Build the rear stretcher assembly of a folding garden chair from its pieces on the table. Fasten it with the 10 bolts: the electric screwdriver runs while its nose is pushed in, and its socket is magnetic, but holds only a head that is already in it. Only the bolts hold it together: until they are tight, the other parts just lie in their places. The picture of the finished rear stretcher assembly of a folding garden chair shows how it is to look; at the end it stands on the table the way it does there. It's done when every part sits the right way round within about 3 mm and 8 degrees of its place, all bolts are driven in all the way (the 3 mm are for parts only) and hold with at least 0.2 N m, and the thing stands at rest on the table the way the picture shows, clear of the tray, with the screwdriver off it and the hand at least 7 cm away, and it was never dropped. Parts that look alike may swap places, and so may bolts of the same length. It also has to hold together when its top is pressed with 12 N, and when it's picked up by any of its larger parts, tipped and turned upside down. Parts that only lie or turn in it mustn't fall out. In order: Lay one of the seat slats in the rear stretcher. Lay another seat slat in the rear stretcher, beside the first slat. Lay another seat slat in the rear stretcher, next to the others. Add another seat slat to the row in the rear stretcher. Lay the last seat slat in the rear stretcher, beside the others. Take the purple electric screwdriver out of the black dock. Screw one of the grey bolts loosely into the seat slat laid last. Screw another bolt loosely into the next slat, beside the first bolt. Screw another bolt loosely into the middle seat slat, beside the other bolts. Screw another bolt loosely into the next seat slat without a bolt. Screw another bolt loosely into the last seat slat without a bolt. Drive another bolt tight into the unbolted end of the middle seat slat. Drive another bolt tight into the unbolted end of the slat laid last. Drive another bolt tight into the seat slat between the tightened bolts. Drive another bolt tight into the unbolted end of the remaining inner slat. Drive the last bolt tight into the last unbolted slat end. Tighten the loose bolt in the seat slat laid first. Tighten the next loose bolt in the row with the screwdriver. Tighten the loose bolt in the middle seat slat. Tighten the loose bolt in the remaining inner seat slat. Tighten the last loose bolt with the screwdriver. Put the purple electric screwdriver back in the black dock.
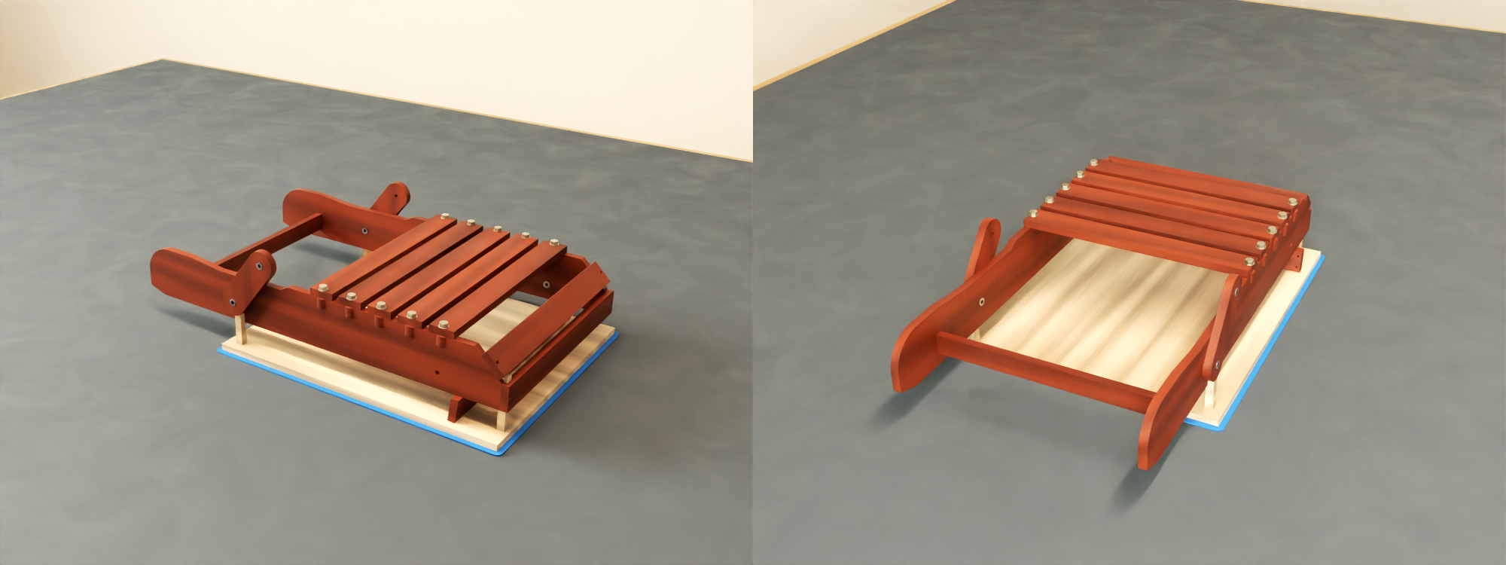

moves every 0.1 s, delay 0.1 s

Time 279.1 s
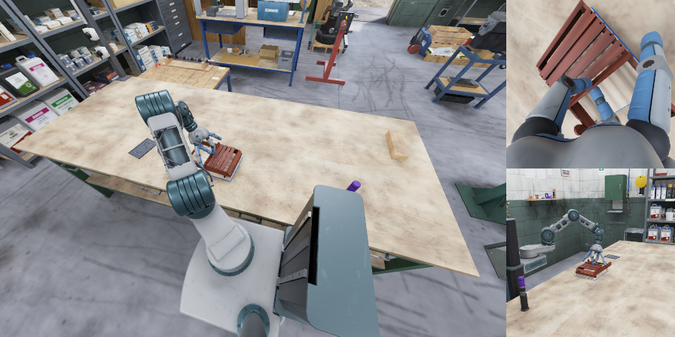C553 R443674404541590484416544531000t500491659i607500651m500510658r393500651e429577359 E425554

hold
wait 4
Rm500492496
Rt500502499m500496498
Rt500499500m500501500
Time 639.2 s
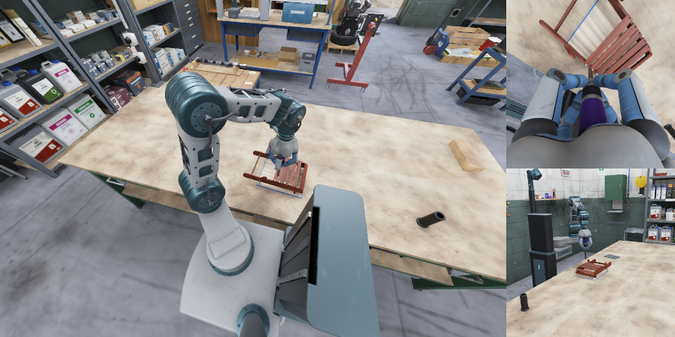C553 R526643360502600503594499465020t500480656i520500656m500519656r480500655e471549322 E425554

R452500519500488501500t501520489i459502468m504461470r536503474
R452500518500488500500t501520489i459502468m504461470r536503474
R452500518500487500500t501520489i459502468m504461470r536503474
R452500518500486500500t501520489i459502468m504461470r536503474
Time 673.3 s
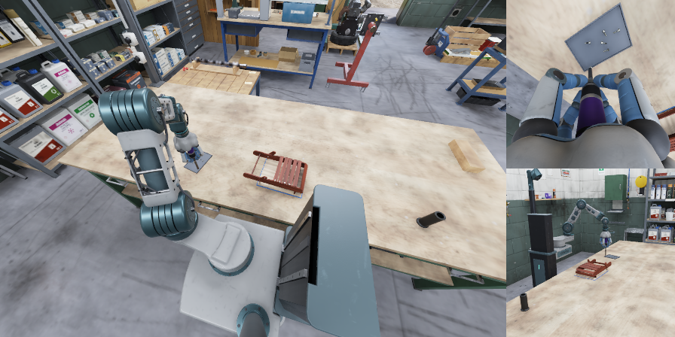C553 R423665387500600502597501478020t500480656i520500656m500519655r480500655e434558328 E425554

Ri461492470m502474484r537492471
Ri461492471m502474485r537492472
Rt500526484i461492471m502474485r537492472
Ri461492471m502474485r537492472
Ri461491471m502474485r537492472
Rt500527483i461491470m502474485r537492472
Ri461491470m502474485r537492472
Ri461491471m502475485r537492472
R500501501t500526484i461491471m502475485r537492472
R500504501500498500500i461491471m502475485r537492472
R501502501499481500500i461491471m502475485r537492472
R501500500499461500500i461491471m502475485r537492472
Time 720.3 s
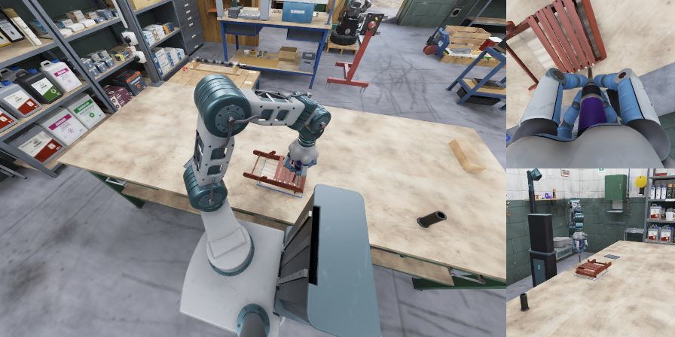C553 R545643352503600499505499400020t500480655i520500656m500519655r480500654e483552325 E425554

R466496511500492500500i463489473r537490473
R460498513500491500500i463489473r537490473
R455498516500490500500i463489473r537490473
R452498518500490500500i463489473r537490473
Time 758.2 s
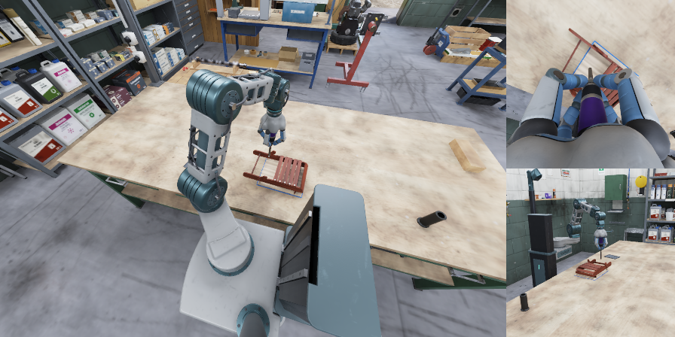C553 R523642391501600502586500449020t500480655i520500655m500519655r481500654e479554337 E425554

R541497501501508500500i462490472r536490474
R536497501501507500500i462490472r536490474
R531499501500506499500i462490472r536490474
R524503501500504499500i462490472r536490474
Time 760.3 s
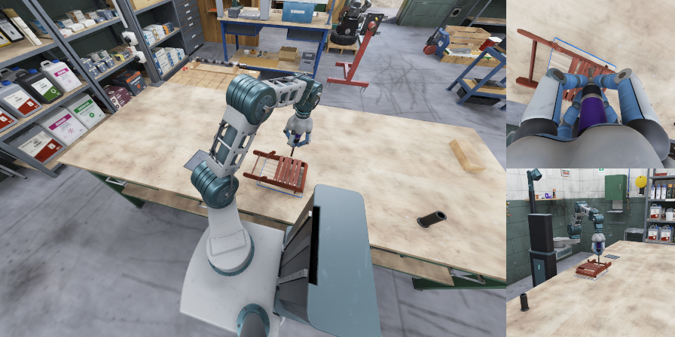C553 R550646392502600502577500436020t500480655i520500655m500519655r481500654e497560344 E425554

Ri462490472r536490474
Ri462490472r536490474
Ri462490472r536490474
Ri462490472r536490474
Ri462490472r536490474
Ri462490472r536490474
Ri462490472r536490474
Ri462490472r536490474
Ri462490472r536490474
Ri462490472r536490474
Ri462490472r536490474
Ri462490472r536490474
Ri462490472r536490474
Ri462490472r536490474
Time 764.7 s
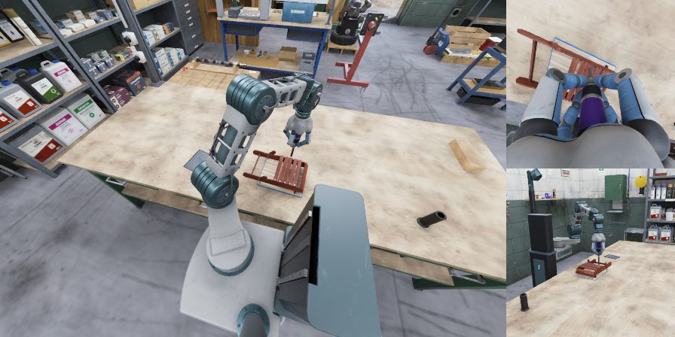C553 R550646392502600502577500436020t500480655i520500655m500519655r481500654e497560344 E425554

R502505503i462490471r536490474
R502504502i462490471r536490474
R501502500i462490471r536490474
Ri462490471r536490474
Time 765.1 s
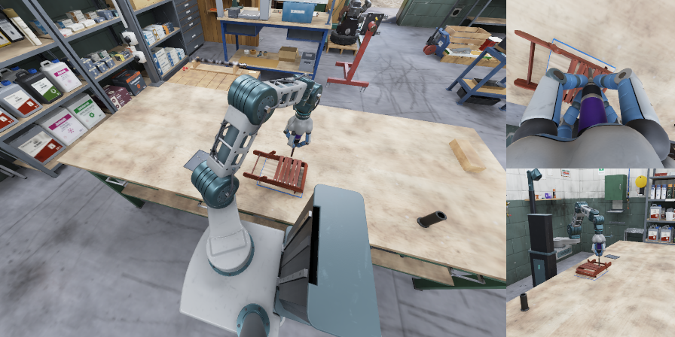C553 R550647393502600502577500436020t500480655i520500655m500519655r481500654e498561345 E425554

Ri462490471r536490474
Ri462490471r536490474
R499499500i462490471r536490474
Ri462490471r536490474
Ri462490471r536490474
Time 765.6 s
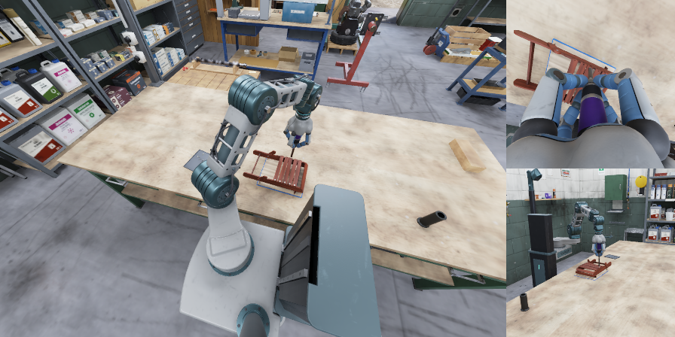C553 R550648393502600502577500436020t500480655i520500655m500519655r481500654e499561345 E425554

Ri462490471r536490474
Ri462490471r536490474
R500500500i462490471r536490474
Ri462490471r536490474
Ri462490471r536490474
Ri462490471r536490474
Ri462490471r536490474
Ri462490471r536490474
Ri462490471r536490474
Ri462490471r536490474
Ri462490471r536490474
Ri462490471r536490474
Ri462490471r536490474
R501499500i462490471r536490474
Ri462490471r536490474
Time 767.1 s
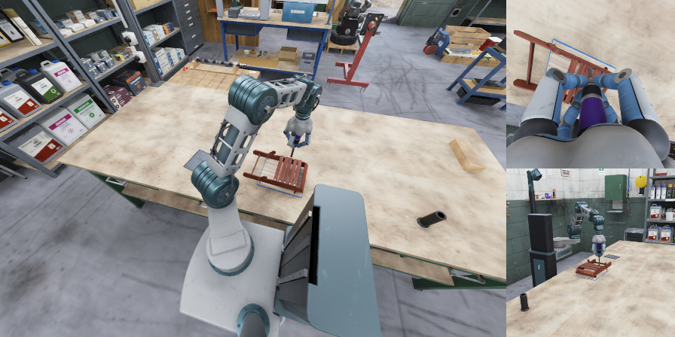C553 R550648393502600502577500436020t500480655i520500655m500519655r481500654e499561345 E425554

Ri462490471r536490474
Ri462490471r536490474
Ri462490471r536490474
Ri462490471r536490474
Ri462490471r536490474
Ri462490471r536490474
Ri462490471r536490474
R499498500i462490471r536490474
Ri462490471r536490474
Ri462490471r536490474
Ri462490471r536490474
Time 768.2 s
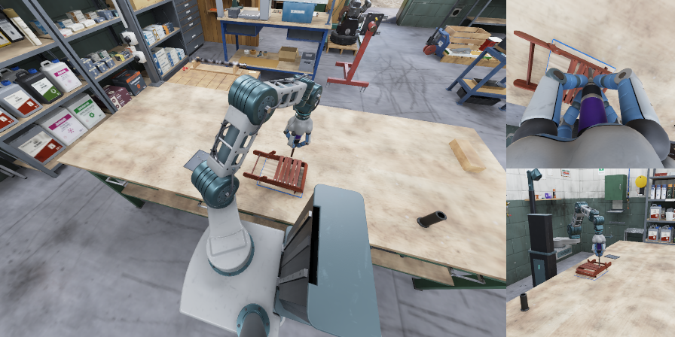C553 R550648393502600502577500436020t500480655i520500655m500519655r481500654e499561345 E425554

Ri462490471r536490474
Ri462490471r536490474
Ri462490471r536490474
Ri462490471r536490474
Ri462490471r536490474
Ri462490471r536490474
R500499499i462490471r536490474
Ri462490471r536490474
Ri462490471r536490474
Ri462490471r536490474
Ri462490471r536490474
Ri462490471r536490474
Ri462490471r536490474
Ri462490471r536490474
R500500500i462490471r536490474
R500502500i462490471r536490474
R500503500i462490471r536490474
Ri462490471r536490474
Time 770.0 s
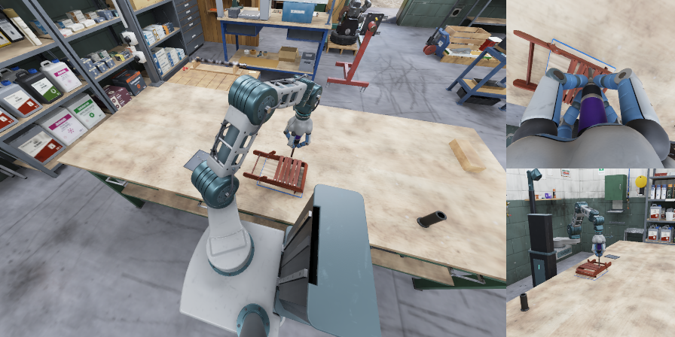C553 R550648393502600502577500436020t500480655i520500655m500519655r481500654e499561345 E425554

R500498500i462490471r536490474
Ri462490471r536490474
Ri462490471r536490474
Ri462490471r536490474
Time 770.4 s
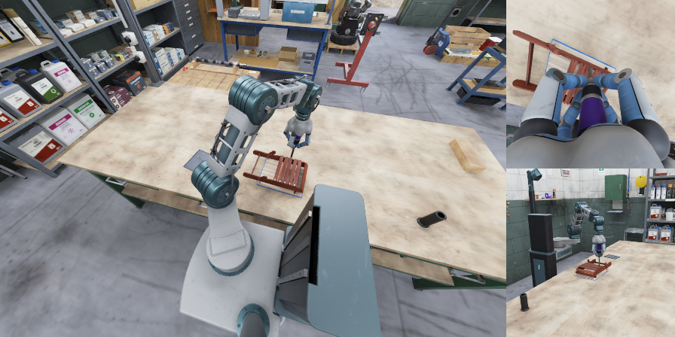C553 R550649393502600502577500436020t500480655i520500655m500519655r481500654e499561345 E425554

Ri462490471r536490474
Ri462490471r536490474
Ri462490471r536490474
Ri462490471r536490474
Ri462490471r536490474
Ri462490471r536490474
Ri462490471r536490474
Ri462490471r536490474
Ri462490471r536490474
Ri462490471r536490474
Ri462490471r536490474
Ri462490471r536490474
Ri462490471r536490474
Ri462490471m501471480r536490474
Ri462490471r536490474
Ri462490471r536490474
Ri462490471r536490474
R499500499i462490471r536490474
R499501499i462490471r536490474
R500502500i462490471r536490474
R500502500i462490471r536490474
R500501500i462490471r536490474
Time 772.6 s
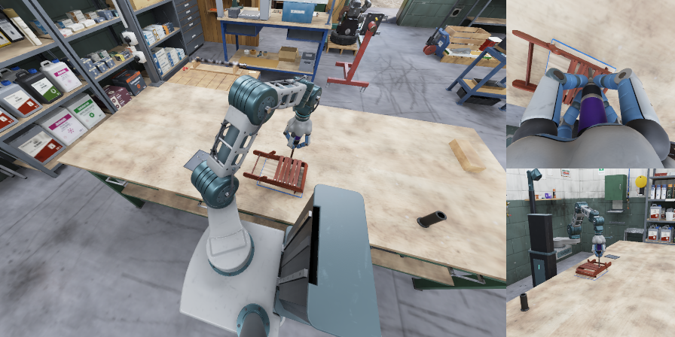C553 R550649393502600502577500436020t500480655i520500655m500519655r481500654e499561345 E425554

R500501499i462490471r536490474
Ri462490471r536490474
Rt500524486i462490471r536490474
Ri462490471r536490474
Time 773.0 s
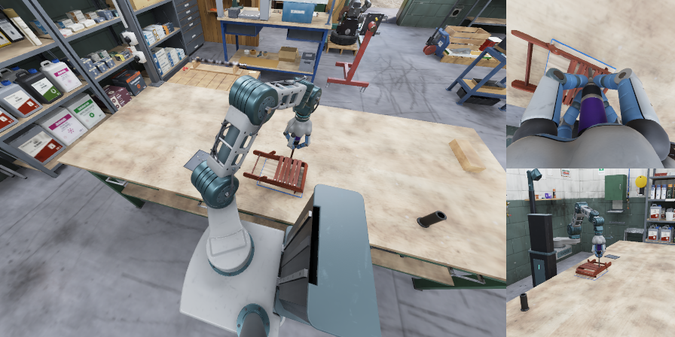C553 R550650393502600502577500436020t500480655i520500655m500519655r481500654e499562346 E425554

Ri462490471r536490474
Rt500525485i462490471r536489474
Ri462490471r535489474
Ri462490471r536489474
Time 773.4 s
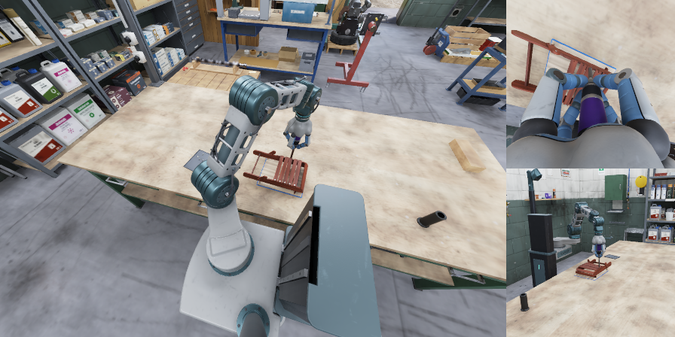C553 R550650393502600502577500436020t500480655i520500655m500519655r481500654e499561345 E425554

R499500500t500524486i462490471r536490474
Ri462490471r536490474
R500499500t500525485i462490471r536490474
Ri462490471r536489474
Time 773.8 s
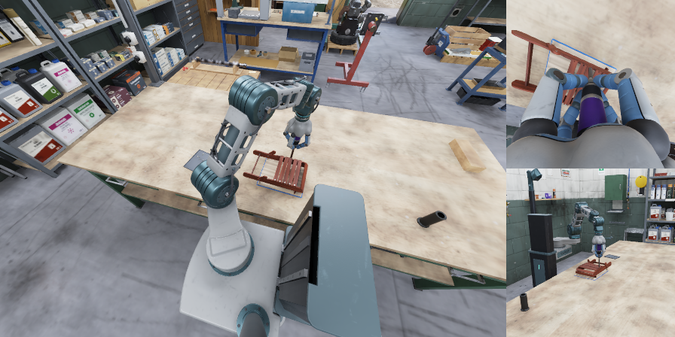C553 R550650393502600502577500436020t500480655i520500655m500519655r481500654e499561345 E425554

Ri462490471r536490474
Rt500525486i462490471r536490474
Ri462490471r536490474
Ri462490471r536490474
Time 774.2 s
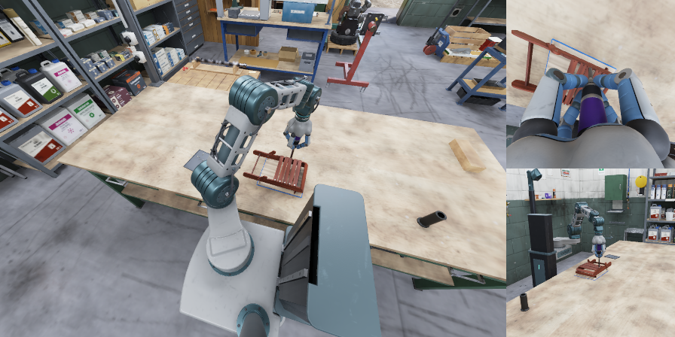C553 R550650393502600502577500436020t500480655i520500655m500519655r481500654e499561345 E425554

Rt500524486i462490471r536490474
Ri462490471r536490474
Ri462490471r536490474
R501500499i462490471r536490474
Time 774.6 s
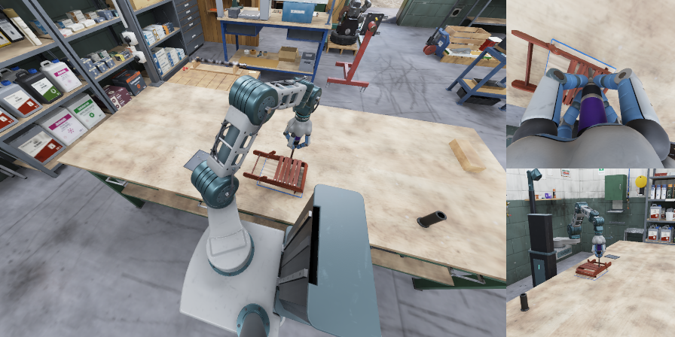C553 R550650393502600502577500436020t500480655i520500655m500519655r481500654e499561345 E425554

Ri462490471r536490474
Ri462490471r536490474
R501500499i462490471m501471480r536490474
Ri462490471r536490474
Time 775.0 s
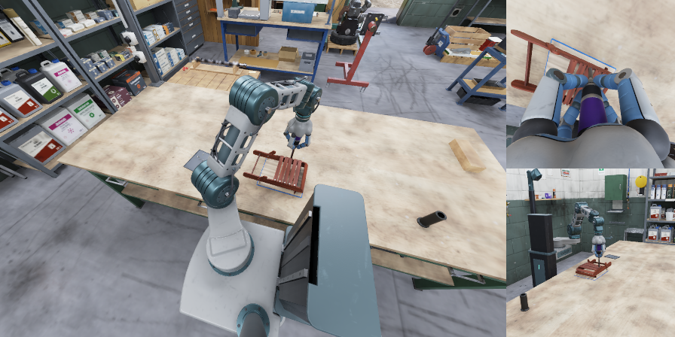C553 R551650393502600502577500436020t500480655i520500655m500519655r481500654e499561345 E425554

R501500500i462490471m501471480r536490474
R501499501i462490471m501471480r536490474
R500499502i462490471m501471480r536490474
R499500501i462490471m501471480r536490474
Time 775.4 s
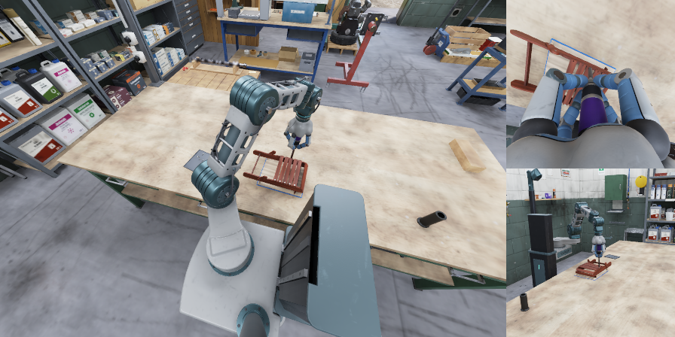C553 R551650393502600502577500436020t500480655i520500655m500519655r481500654e500562346 E425554

R498500500500500499500i462490471m501471480r535490474
R498499499i462490471r535490474
Ri462490471r535490474
R500499499i462490471r536490474
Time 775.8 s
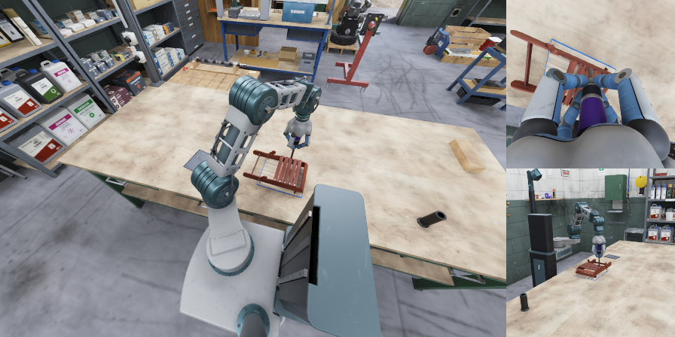C553 R550650393502600502577499436020t500480655i520500655m500519655r481500654e499562346 E425554

Ri462490471r536490474
R501500501i462490471r536490474
Ri462490471r536490474
Ri462490471r535490474
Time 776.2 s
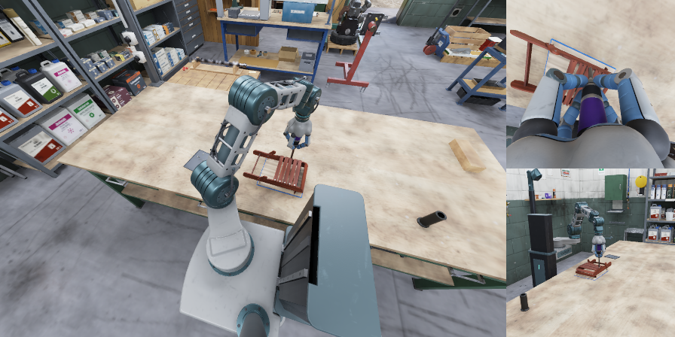C553 R551650393502600502577500436020t500480655i520500655m500519655r481500654e499562346 E425554

Ri462490471r535490474
Ri462490471r535490474
Ri462490471r535490474
Ri462490471r535490474
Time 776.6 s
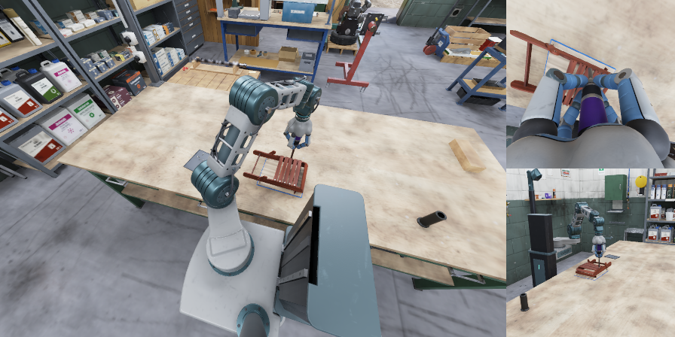C553 R551650393502600502577500436020t500480655i520500655m500519655r481500654e499562346 E425554

Ri462490471r535490474
Ri462490471m501471481r535490474
R500501500i462490471m501471481r535490474
R500502500i462490471r535489474
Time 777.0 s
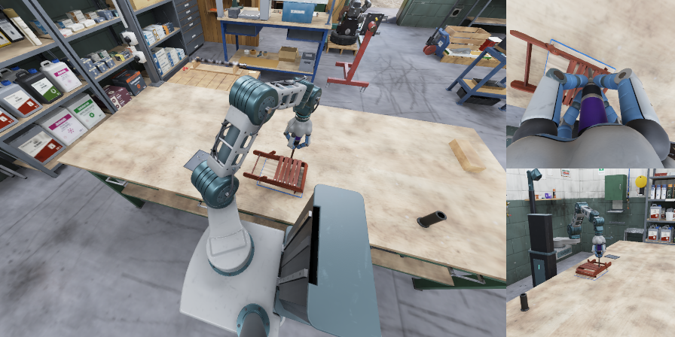C553 R551650393502600502577500436020t500480655i520500655m500519655r481500654e499562346 E425554

R500504500i462490471r535489474
R499506500i462490471r535489474
Ri462490471r535489474
R500504499i462490471r535489474
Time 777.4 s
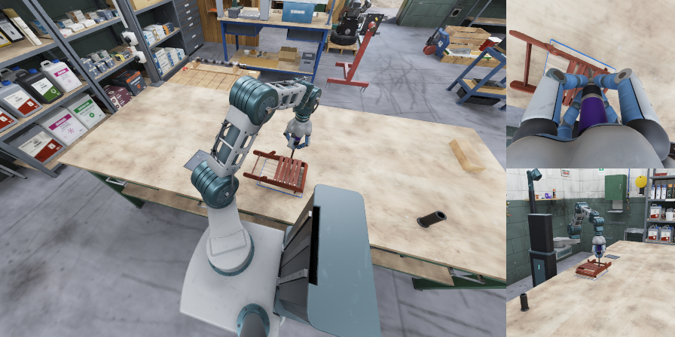C553 R551651393502600502577500436020t500480655i520500655m500519655r481500654e499562346 E425554

Ri462490471r535489474
Ri462490471r535489474
Ri462490471r535489474
R500504500i462490471r535489474
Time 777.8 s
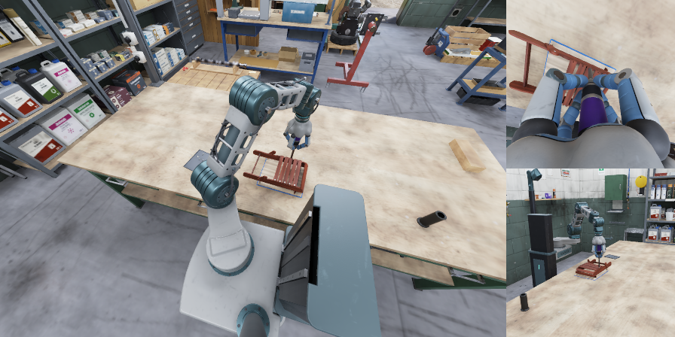C553 R551651393502600502577500436020t500480655i520500655m500519655r481500654e499562346 E425554

Ri462490471r535489474
Ri462490471r535489474
Ri462490471r535489474
R500504499i462490471r535489474
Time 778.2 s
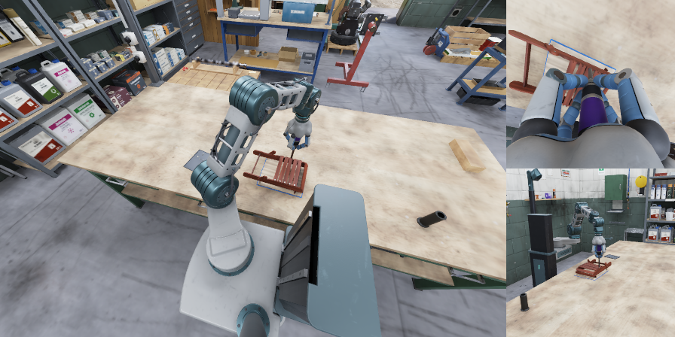C553 R551651393502600502577500436020t500480655i520500655m500519655r481500654e499562346 E425554

Ri462490471r535489474
Ri462490471r535489474
Ri462490471r535489474
Ri462490471r535489474
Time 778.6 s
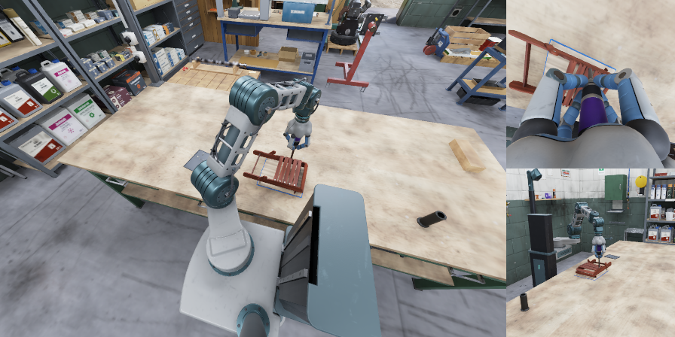C553 R551651393502600502577500436020t500480655i520500655m500519655r481500654e499562346 E425554

Ri462490471r535489474
Ri462490471r535489474
Ri462490471m501471481r535489475
Ri462490471m501471481r535489475
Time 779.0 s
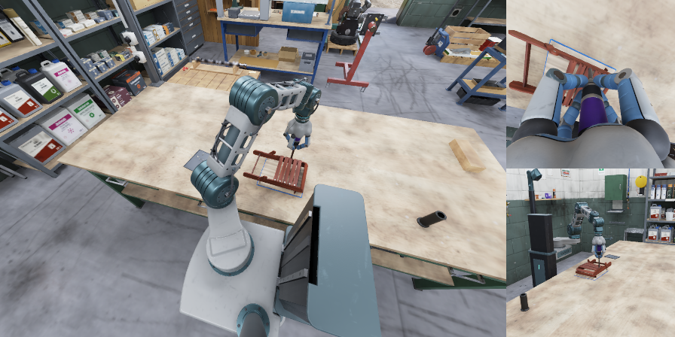C553 R551651393502600502577500436020t500480655i520500655m500519655r481500654e499562346 E425554

Ri462490471m501471481r535489475
Ri462490471m501471481r535489475
R500504500i462490471m501471481r535489475
Ri462490471m501471481r535489475
